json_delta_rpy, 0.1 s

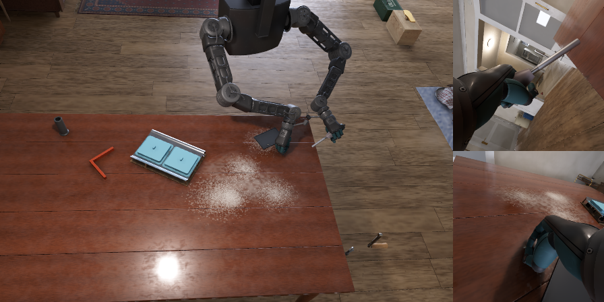R 550 3 2, 24 14 -96, 50 -87 0, 0, tips 18 38 106, 20 51 108, 6 43 69, -10 40 61. L 611 277 69, 55 40 -74, -84 26 -48, 0, tips 36 -62 103, 20 -35 72, 5 -33 71, -9 -30 65. Base. Camera 1377 -787 1419, -53 28 -80, 37 93 8

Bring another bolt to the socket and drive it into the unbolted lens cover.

{"right": {"position": {"x": -0.1, "y": -0.7, "z": 4.6}, "middle": {"middle_x": 0.0, "middle_y": 1.0, "middle_z": 0.0}, "ring": {"ring_x": 0.0, "ring_y": 0.0, "ring_z": -1.0}}}
